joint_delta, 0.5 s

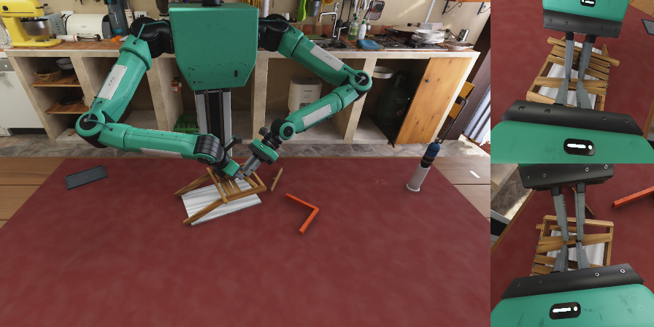R joints 53 31 -76 100 -92 67 -58, 472 2 96, -27 53 -80, 89 45 0, 16. L joints 55 47 -95 119 -141 24 18, 463 34 100, 28 -75 -60, -94 -35 0, 16. Torso joints 692. Base. Camera 1194 -165 700, -77 21 -60, 25 97 1

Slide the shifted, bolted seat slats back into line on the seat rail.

R503503502499500502500484 L500499497498502506500484 B500500500
